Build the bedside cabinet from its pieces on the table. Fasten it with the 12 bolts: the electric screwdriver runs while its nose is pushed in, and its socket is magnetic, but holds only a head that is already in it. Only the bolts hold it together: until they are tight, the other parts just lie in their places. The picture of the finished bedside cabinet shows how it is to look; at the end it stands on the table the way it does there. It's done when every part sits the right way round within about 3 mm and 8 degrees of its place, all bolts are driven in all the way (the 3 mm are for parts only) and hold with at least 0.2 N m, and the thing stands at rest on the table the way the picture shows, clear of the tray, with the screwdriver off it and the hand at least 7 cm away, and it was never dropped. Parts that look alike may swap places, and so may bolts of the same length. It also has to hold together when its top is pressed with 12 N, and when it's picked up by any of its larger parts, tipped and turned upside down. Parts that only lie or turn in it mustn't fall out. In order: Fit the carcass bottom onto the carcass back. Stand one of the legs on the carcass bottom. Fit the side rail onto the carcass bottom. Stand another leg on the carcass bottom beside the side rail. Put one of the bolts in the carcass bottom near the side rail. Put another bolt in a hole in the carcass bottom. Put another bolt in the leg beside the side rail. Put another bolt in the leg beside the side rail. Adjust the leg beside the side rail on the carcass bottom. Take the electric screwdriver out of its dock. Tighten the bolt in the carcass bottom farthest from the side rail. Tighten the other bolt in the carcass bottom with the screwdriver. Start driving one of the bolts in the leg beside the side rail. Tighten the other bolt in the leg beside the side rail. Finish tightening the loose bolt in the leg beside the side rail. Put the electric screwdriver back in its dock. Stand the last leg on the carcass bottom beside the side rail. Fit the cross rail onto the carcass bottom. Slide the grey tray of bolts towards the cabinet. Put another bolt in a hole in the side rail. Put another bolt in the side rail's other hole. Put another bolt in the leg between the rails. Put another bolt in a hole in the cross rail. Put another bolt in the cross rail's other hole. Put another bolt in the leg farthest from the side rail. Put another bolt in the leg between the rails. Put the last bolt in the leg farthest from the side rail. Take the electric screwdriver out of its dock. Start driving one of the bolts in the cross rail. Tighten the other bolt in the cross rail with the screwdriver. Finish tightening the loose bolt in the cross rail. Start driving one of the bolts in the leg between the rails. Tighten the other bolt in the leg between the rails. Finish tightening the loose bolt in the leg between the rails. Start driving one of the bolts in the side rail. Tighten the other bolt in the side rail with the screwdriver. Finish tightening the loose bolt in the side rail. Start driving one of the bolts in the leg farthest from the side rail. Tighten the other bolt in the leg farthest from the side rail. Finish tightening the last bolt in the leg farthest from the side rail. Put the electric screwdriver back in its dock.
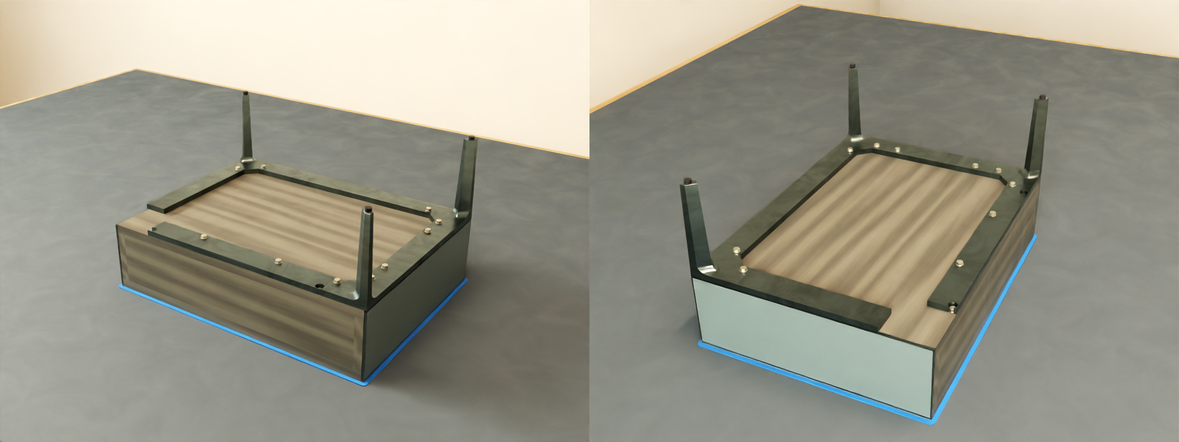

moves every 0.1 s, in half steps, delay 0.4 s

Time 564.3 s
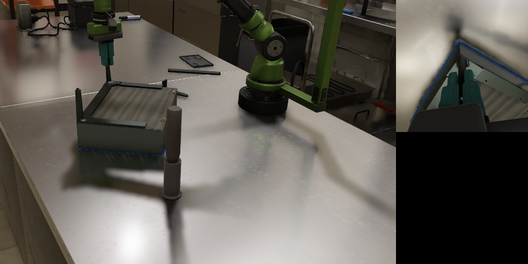C526 R436617595504600500580497561008e510545600

hold
hold
hold
hold
